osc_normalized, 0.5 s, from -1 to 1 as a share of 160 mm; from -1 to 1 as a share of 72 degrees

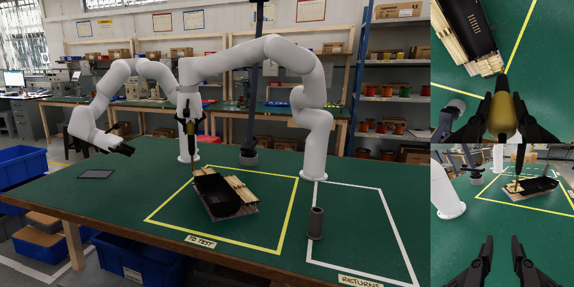R 367 -482 135, -28 86 -42, 95 31 0, 30. L 334 -163 260, 1 0 -100, 34 -94 0, 34. Camera 1280 342 530, -88 -37 -30, -38 92 -2

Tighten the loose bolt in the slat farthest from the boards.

[0.000, 0.000, 0.000, 0.000, 0.000, 0.000, 0.33, -0.205, 0.225, 0.223, 0.000, 0.000, 0.000, 1.00]
